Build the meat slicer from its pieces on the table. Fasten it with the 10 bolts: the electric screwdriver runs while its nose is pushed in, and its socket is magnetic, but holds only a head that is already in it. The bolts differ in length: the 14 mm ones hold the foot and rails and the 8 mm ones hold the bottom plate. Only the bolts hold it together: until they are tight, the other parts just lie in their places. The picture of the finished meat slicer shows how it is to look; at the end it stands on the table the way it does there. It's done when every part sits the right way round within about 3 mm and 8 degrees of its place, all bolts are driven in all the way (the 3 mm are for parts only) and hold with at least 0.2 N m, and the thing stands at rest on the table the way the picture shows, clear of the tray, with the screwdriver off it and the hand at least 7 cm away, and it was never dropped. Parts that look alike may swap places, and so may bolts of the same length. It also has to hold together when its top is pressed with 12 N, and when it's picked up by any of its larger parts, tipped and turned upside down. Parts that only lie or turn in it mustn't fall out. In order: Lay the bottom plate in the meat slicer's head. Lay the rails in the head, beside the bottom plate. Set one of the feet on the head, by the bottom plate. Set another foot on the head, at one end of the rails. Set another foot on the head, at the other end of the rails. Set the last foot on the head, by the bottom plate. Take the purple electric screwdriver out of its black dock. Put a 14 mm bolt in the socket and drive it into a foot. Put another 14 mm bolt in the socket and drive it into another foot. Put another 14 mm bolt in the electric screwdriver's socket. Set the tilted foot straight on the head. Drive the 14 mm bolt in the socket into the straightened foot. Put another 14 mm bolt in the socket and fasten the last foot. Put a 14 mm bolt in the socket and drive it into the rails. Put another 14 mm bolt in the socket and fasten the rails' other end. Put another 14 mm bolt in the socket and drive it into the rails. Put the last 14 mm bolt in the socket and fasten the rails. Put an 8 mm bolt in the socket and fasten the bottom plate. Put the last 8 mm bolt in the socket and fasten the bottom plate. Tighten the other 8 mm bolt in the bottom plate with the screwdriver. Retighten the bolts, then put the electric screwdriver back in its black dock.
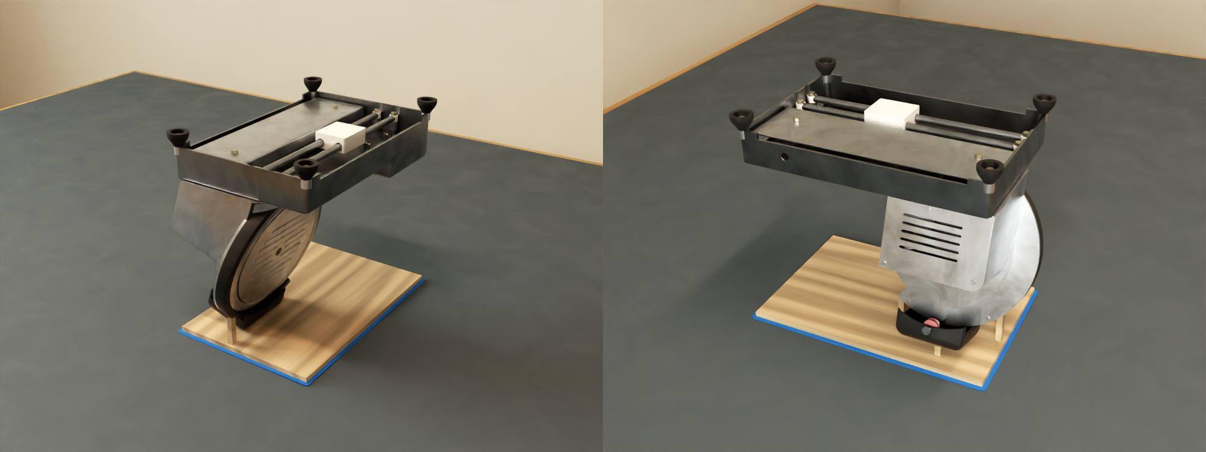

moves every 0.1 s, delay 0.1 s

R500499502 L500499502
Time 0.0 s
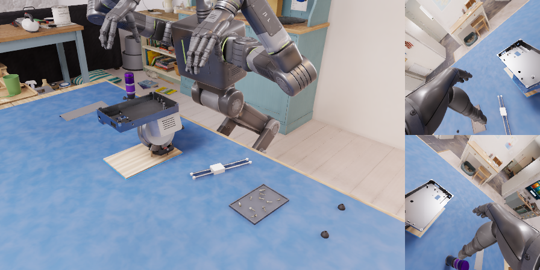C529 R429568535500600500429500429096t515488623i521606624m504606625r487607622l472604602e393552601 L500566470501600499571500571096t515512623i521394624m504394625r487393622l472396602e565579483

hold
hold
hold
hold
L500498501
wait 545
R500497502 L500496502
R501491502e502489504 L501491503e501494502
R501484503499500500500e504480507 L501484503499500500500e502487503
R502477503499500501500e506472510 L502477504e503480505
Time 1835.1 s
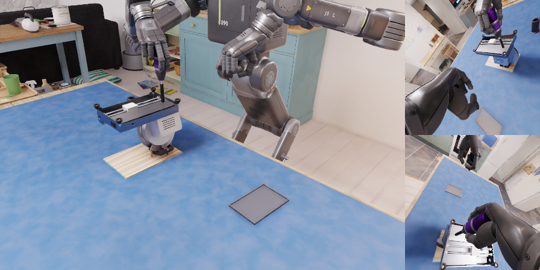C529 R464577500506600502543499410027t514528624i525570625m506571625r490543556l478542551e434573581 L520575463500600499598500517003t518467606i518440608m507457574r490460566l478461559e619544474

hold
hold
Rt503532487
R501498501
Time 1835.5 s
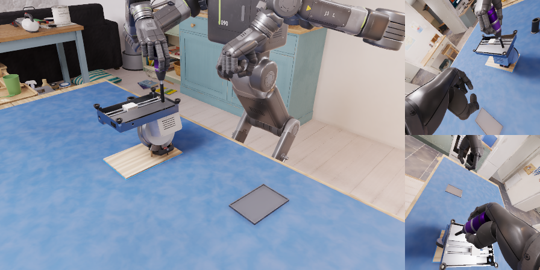C529 R464577500506600502543499410027t514528624i525570625m506571625r490543556l478542551e434573581 L520575463500600499598500517003t518467606i518440608m507457574r490460566l478461559e619544474

R502498501500496500500
R502499502500488500500
R501499502500482500500
R501498502500480500500
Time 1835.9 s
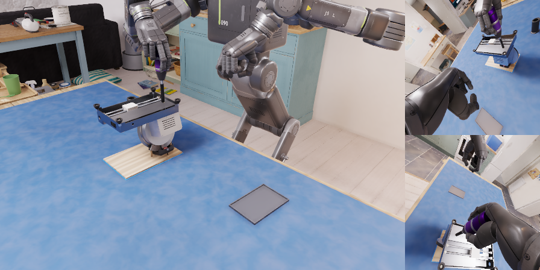C529 R465577500505600503552499415027t513528624i525570625m506571625r490543556l478542551e434573580 L520575463500600499598500517003t518467606i518440608m507457574r490460566l478461559e619544474

R500498502500480500500
R499498503500480499500t505532487
R498499503499480499500
R498499502499480500500
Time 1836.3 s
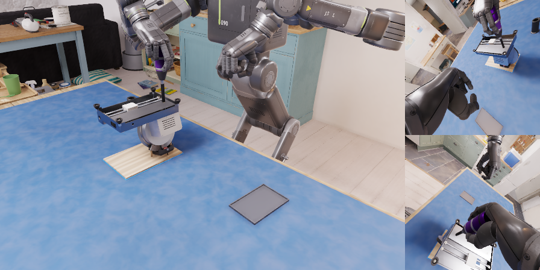C529 R465577500505600504573499432027t514528624i525570625m506571625r490543556l478542551e435570577 L520575463500600499598500517003t518467606i518440608m507457574r490460566l478461559e619544474

hold
R500498500500503500500
R500499500501515500500
R500499500500520500500
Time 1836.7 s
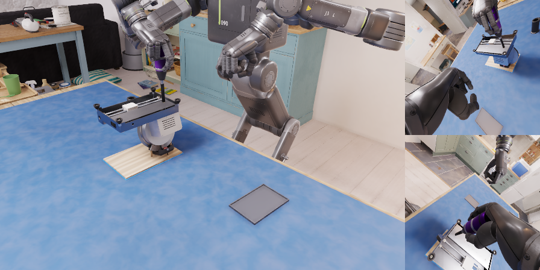C529 R465577500505600504579499438027t514528624i525570625m506571625r490543556l478542551e435569575 L520575463500600499598500517003t518467606i518440608m507457574r490460566l478461559e619544474

R501498501500520500500
R502499502500521500500
R503498503500520500500
R502498504499520500500
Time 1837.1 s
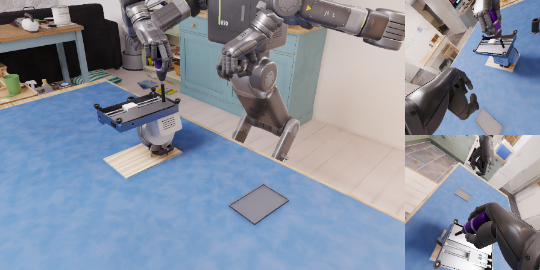C529 R465577500506600503558499419027t514528624i525570625m506571625r490543556l478542551e434572579 L520575463500600499598500517003t518467606i518440608m507457574r490460566l478461559e619544474

R500498504499520500500
R499498503499520500500
R498499502500520500500
R498500502500520500500
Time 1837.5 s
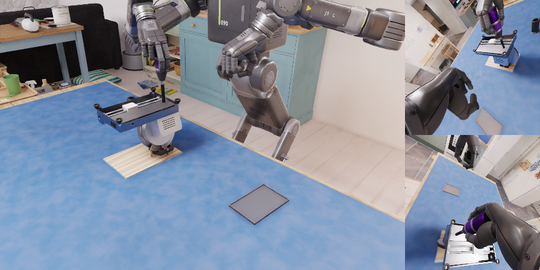C529 R465577501506600501534499406027t514528624i525570625m506571625r490543556l478542551e433574582 L520575463500600499598500517003t518467606i518440608m507457574r490460566l478461559e619544474

R499500501500520500500
R500500500500520500500
R501500500500520500500
R502500500500520500500
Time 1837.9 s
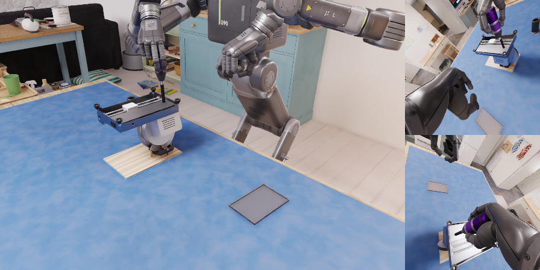C529 R465577500506600499506499400027t514528624i525570625m506571625r490543556l478542551e434575583 L520575463500600499598500517003t518467606i518440608m507457574r490460566l478461559e619544474

R502499501
R502499502500497500500
R501499503500485501500
R499499503500480500500
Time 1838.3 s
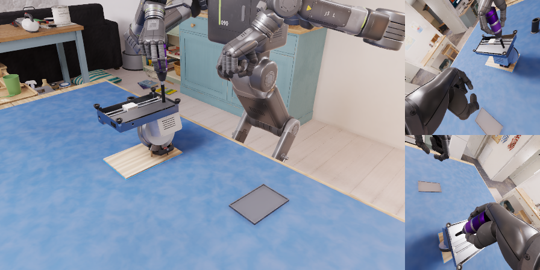C529 R466577500506600499498499400027t514528624i525570625m506571625r490543556l478542551e434575582 L520575463500600499598500517003t518467606i518440608m507457574r490460566l478461559e619544474

R498499502500479500500
R497499501500479500500
R498499501500484500500
hold
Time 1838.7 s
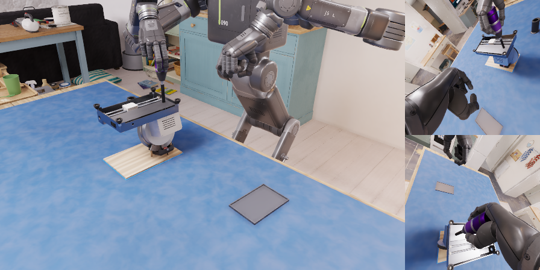C529 R465577500506600501526499404027t514528624i525570625m506571625r490543556l478542551e433574583 L520575463500600499598500517003t518467606i518440608m507457574r490460566l478461559e619544474

hold
R500498502500500500500
hold
hold
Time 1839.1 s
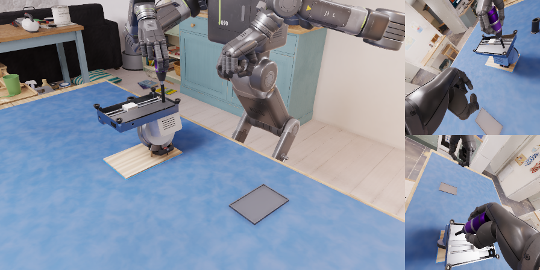C529 R465577501506600501530499405027t514528624i525570625m506571625r490543556l478542551e433574583 L520575463500600499598500517003t518467606i518440608m507457574r490460566l478461559e619544474

hold
hold
R500499501
R500503501500494500500t503532487
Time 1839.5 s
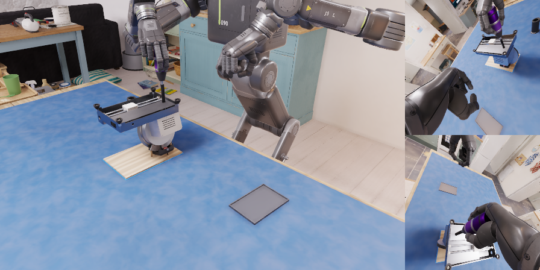C529 R465577501506600501530499405027t514528624i525570625m506571625r490543556l478542551e433574583 L520575463500600499598500517003t518467606i518440608m507457574r490460566l478461559e619544474

R500508501500487500500
R500511501500487500500
R500511501
Ri497487497
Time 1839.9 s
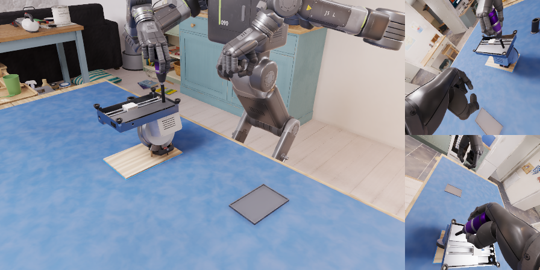C529 R465579500506600501542498409027t513528624i525570625m506570625r490543556l478542551e433574582 L520575463500600499598500517003t518467606i518440608m507457574r490460566l478461559e619544474

R499510502t505532488
R499510501
Rt505532487i497485496m499484495
hold
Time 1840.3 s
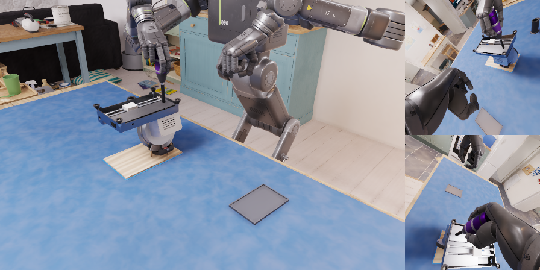C529 R465579500506600501543498410027t514528624i525570625m506570624r490543556l478542551e433574582 L520575463500600499598500517003t518467606i518440608m507457574r490460566l478461559e619544474

R499510502
hold
hold
hold
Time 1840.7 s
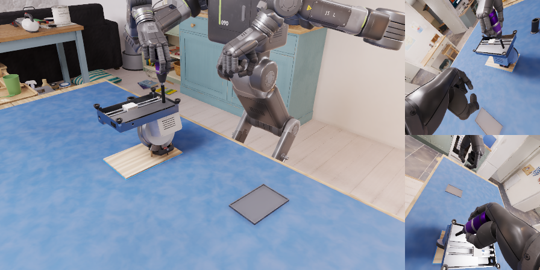C529 R465579500506600501543498410027t514528624i524570625m505570625r490543556l478542551e433575582 L520575463500600499598500517003t518467606i518440608m507457574r490460566l478461559e619544474

R498510501
Rt507532487i498486496
Rt511532488
R498510501i497486496
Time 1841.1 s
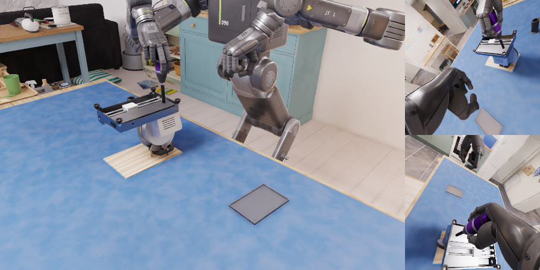C529 R465579500506600500543498410027t511528623i525569625m506571625r490543556l478542551e433575582 L520575463500600499598500517003t518467606i518440608m507457574r490460566l478461559e619544474

Ri497486496m500483494
R499511502
hold
hold
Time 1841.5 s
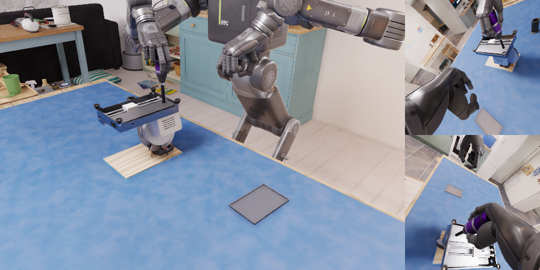C529 R465579500506600500543498410027t512528623i525570625m505571625r490543556l478542551e433575582 L520575463500600499598500517003t518467606i518440608m507457574r490460566l478461559e619544474

hold
hold
hold
hold
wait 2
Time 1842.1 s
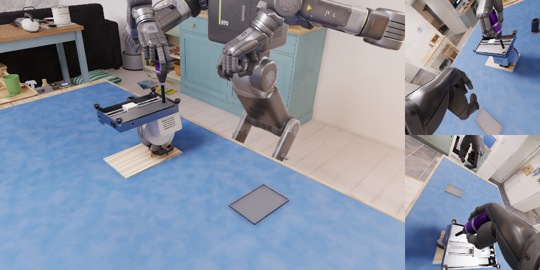C529 R465579500506600500543498410027t512528623i525570625m505571625r490543556l478542551e433575583 L520575463500600499598500517003t518467606i518440608m507457574r490460566l478461559e619544474

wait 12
Rt506530489i498487497m500484495l500500499
Rt505522493i498491498m500488497
R498510501t504516496i498494499m501491498
R498510501501500501500t504512498i498496500m501493499
Rt503509499i499497500m501494499
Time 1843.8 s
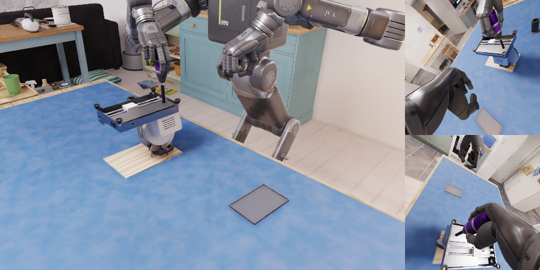C529 R465579500506600500543498410028t513527624i524570625m506571625r490543556l478542550e433575583 L520575463500600499598500517003t518467606i518440608m507457574r490460566l478461559e619544474

R498511502501500502500t502508499i499498500m500495499
Rt502506499m500496499l501500501
R498510502t502506499i499498500m500497500r500500501
Rt501505499i499498500r500499502l501499502
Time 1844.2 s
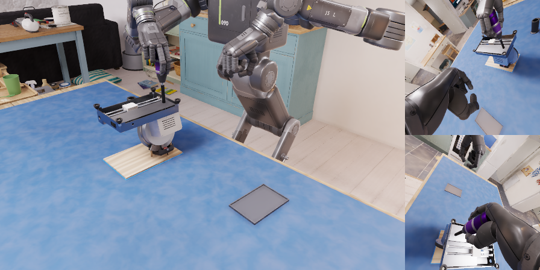C529 R465579500504600499543498410030t514527624i524571625m506571625r490543556l478542551e433575583 L520575463500600499598500517003t518467606i518440608m507457574r490460566l478461559e619544474

Ri499499500r500499502l500499502
Rt501504499r500499502l500499503
Rr500499502
Rt501503500r500499502
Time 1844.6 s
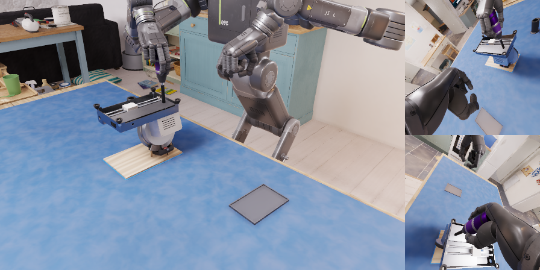C529 R465579500504600499543498410031t514526624i524572626m506572625r490542559l478540554e433575583 L520575463500600499598500517003t518467606i518440608m507457574r490460566l478461559e619544474

Rm500497500r500500502l501500501
Rl501500501
Rt501507499i500497499m500496499l501499501
Rt502518495i499492498m500491497
Rt503529490i498486497m499485495r500500499l500500499
Rt504533487i498484496m499483494r500500497l500501498
Rt504533487i498484496
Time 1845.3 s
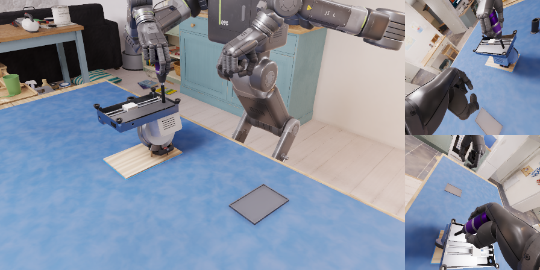C529 R465579500504600499543498410028t514527624i524571625m506571625r490541561l479540555e433575583 L520575463500600499598500517003t518467606i518440608m507457574r490460566l478461559e619544474

Rr500501497l500501498
Rl500501498
Rr500501498
Rl500501498
hold
Rr499501499
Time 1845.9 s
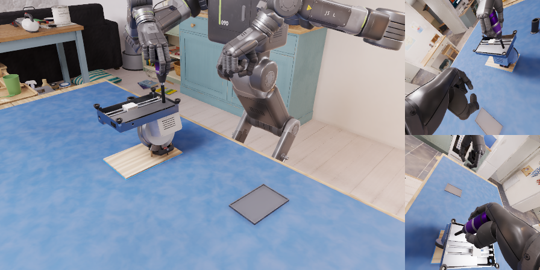C529 R465579500504600499543498410028t514528624i524571625m506571625r490542557l478542551e433575583 L520575463500600499598500517003t518467606i518440608m507457574r490460566l478461559e619544474

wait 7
Rm500483493
hold
hold
Rt503530488i498486496m500484494
Rt502522493i498490498m500488496
Rt501516495i499493498m500491497
R499509502502500500500t501512497i499495499m500493498
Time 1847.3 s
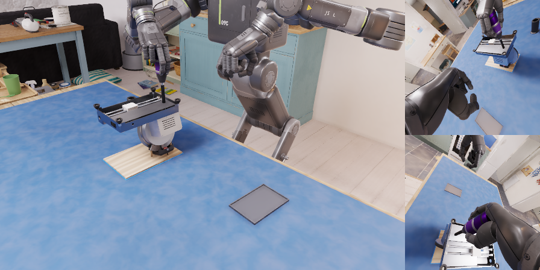C529 R465579500504600499543498410028t514528624i524571625m506571625r490543556l478542551e433575583 L520575463500600499598500517003t518467606i518440608m507457574r490460566l478461559e619544474

R499509502502500499500t501510498i499496499m500494498
Rt500508499i499497500m500495499
R499509502502500499500t501507499i499498500l500500501
Rt501506499m500496499r500499501l500499501
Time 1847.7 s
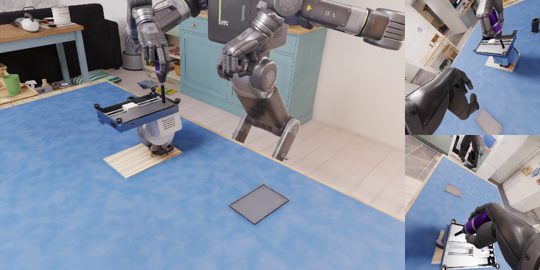C529 R465579500505600499543497410030t514526624i524572625m506571625r490543556l478542551e433575583 L520575463500600499598500517003t518467606i518440608m507457574r490460566l478461559e619544474

Rt501505499i500498500r500499502l501499502
Rr500499503l501499502
Rt501504499i500499500m500497499l501499502
Rr500499502l500499502
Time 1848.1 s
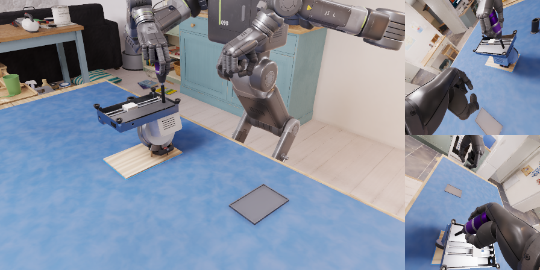C529 R465579500505600499543497410030t514526624i524572626m506571625r490542558l478541552e433575583 L520575463500600499598500517003t518467606i518440608m507457574r490460566l478461559e619544474

Rr500499502
Rl500500502
hold
Rt501506499i500498499m500496499r500500501
Rt502516496i499493498m500492497
Rt503527491i498487497m500486495r500500499l501500499
Rt504534487i498484496m499483494r500501497l501501498
Rm499483494
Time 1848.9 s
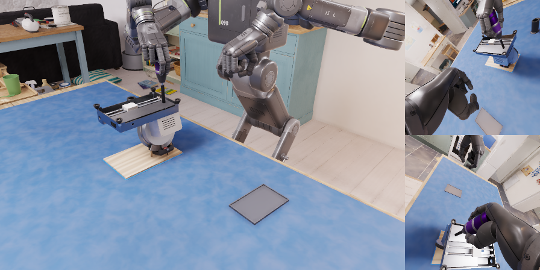C529 R465579500505600499543497410029t514527624i524571625m506571625r490541561l478540555e433575583 L520575463500600499598500517003t518467606i518440608m507457574r490460566l478461559e619544474

Rr500501497l500501498
Rr500501497l500500498
Rt505533487l500500498
hold
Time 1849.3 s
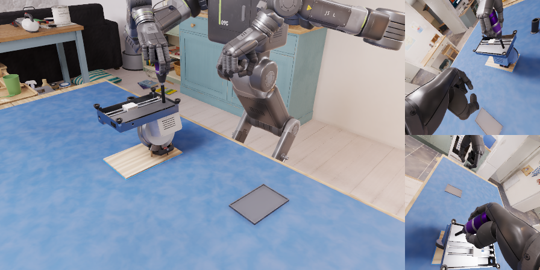C529 R465579500505600500543497410028t513527624i524570625m505571625r490542558l478541553e433575583 L520575463500600499598500517003t518467606i518440608m507457574r490460566l478461559e619544474

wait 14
R499508502
R500507502
R500505502
R499502502
R499497502
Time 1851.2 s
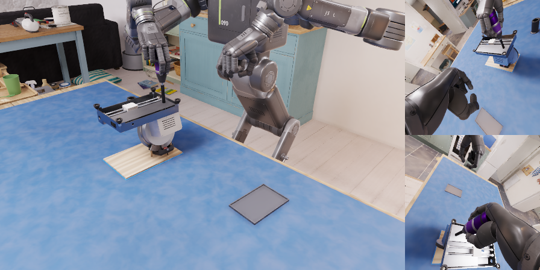C529 R465579500505600500543498410028t513528624i524571625m505571625r490543556l478541551e433575583 L520575463500600499598500517003t518467606i518440608m507457574r490460566l478461559e619544474

R500490502
R500485502m500482493
R500482502
R500484502
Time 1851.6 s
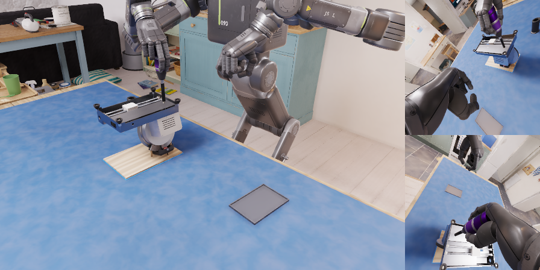C529 R465576500506600501543499410028t514528624i524571625m505571625r490543556l478541551e433573582 L520575462500600499598500517003t518467606i518440608m507457574r490460566l478461559e619544474

R500491502
hold
hold
hold
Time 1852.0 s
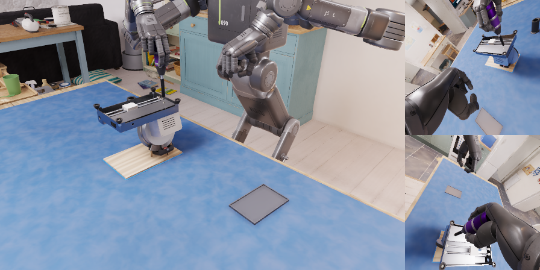C529 R465573500505600501543499410028t514528624i524571625m505571625r490543556l478541551e433571581 L520575463500600499598500517003t518467606i518440608m507457574r490460566l478461559e619544474

Rt503532487
hold
hold
hold
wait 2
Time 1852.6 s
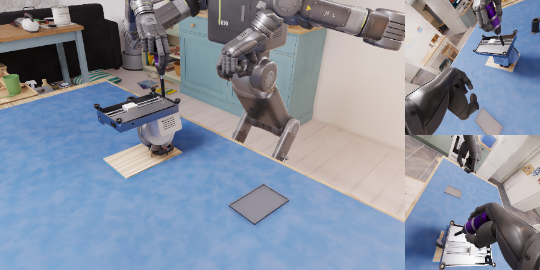C529 R465573500506600501543499410028t514528624i524571625m505571625r490543556l478541551e433571581 L520575463500600499598500517003t518467606i518440608m507457574r490460566l478461559e619544474

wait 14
Rm501482493
hold
hold
hold
hold
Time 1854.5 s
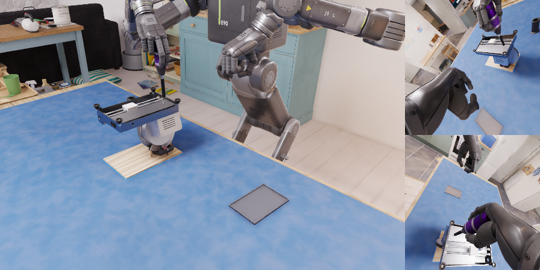C529 R465573500506600501543499410028t514528624i525571625m507571625r490543556l478541551e433571581 L520575463500600499598500517003t518467606i518440608m507457574r490460566l478461559e619544474

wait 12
Rt504533487
hold
hold
hold
hold
hold
hold
hold
hold
hold
Rt505533487
hold
hold
hold
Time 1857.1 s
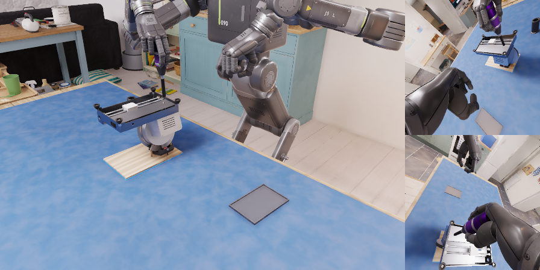C529 R465573500506600501543499410028t515528624i525571625m507571625r490543556l478541551e433571581 L520575463500600499598500517003t518467606i518440608m507457574r490460566l478461559e619544474

hold
Rm498482492
hold
Rm499482492
hold
Rt503533487
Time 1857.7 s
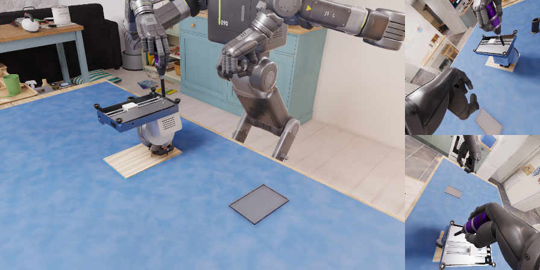C529 R465573500506600501543499410028t515528624i524571625m506570625r490543556l478541551e433571581 L520575463500600499598500517003t518467606i518440608m507457574r490460566l478461559e619544474

hold
hold
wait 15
Rt503533486
hold
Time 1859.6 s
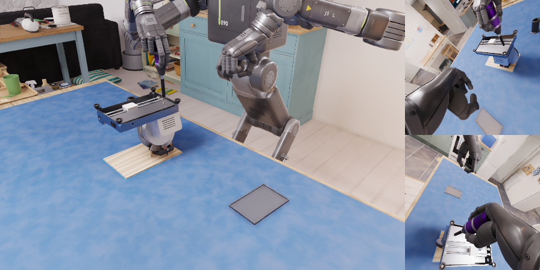C529 R465573500506600501543499410028t515528624i524571625m506571625r490543556l478541551e433571581 L520575463500600499598500517003t518467606i518440608m507457574r490460566l478461559e619544474

R500496503499500499500
R500491505497500497500
R499486509494500494500
R500479515490499491500
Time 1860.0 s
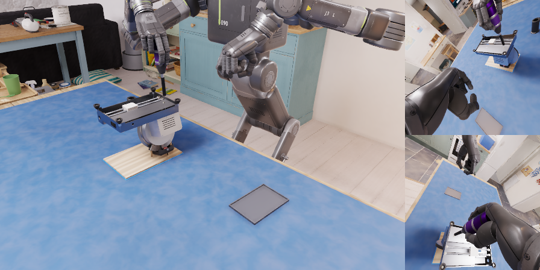C529 R465572501508600499543495410028t514528624i524571625m506571625r490543556l478541551e432571581 L520575463500600499598500517003t518467606i518440608m507457574r490460566l478461559e619544474

R500477520489499490500
R500483521492499494500
R498495519497500500500
R496508514504500506500
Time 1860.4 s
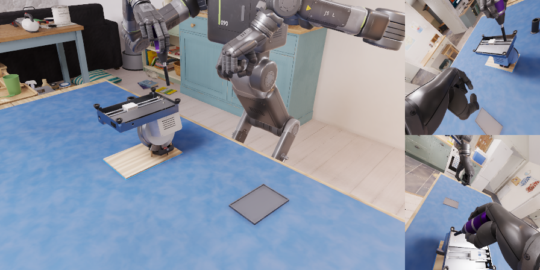C529 R465565508518598487543480412028t514528624i524571625m506571625r490543556l478541551e431575588 L520575463500600499598500517003t518467606i518440608m507457574r490460566l478461559e619544474

R494515509509501510500
R494515505510501510500
R494510503507501507500t502533486
R496504502504500503500
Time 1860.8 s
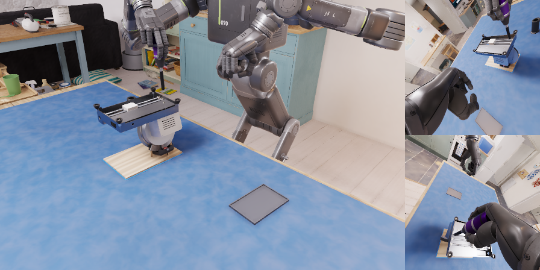C529 R462571511506600497543494410028t514528624i524571625m506571625r490543556l478541551e429574589 L520575463500600499598500517003t518467606i518440608m507457574r490460566l478461559e619544474

hold
hold
Rt504532487
hold
hold
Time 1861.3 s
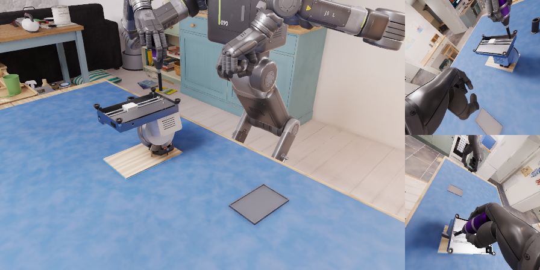C529 R462572511505600500543497410028t513528624i524571625m506571625r490543556l478541551e429573589 L520575463500600499598500517003t518467606i518440608m507457574r490460566l478461559e619544474

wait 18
Rt504533486
hold
hold
hold
hold
hold
hold
Rt505533486
hold
hold
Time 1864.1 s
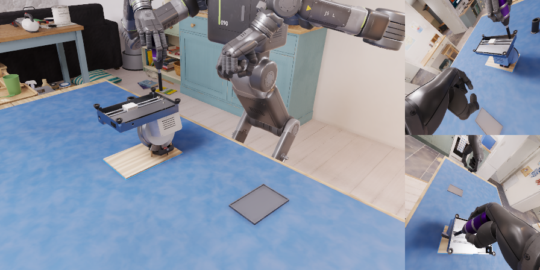C529 R462572511505600499543497410028t514528624i524571625m506571625r490543556l478541551e429573589 L520575463500600499598500517003t518467606i518440608m507457574r490460566l478461559e619544474

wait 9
Rt503533486
hold
hold
hold
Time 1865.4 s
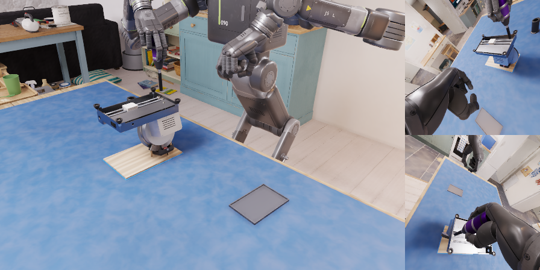C529 R462572511505600499543497410028t514528624i524571625m506571625r490543556l478541551e429573589 L520575463500600499598500517003t518467606i518440608m507457574r490460566l478461559e619544474

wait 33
R500500501
R500505501
R499510501
R499510501
R500505501
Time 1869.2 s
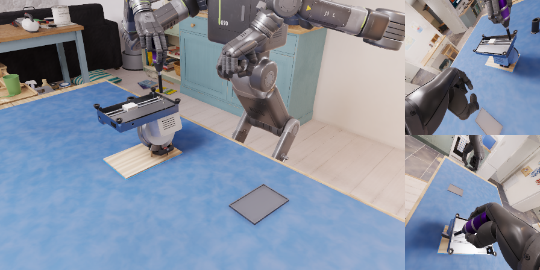C529 R462574511505600499543497410028t514528624i524571625m506571625r490543556l478541551e429574590 L520575463500600499598500517003t518467606i518440608m507457574r490460566l478461559e619544474

R501503502
R501502502
R500501502
R500500501
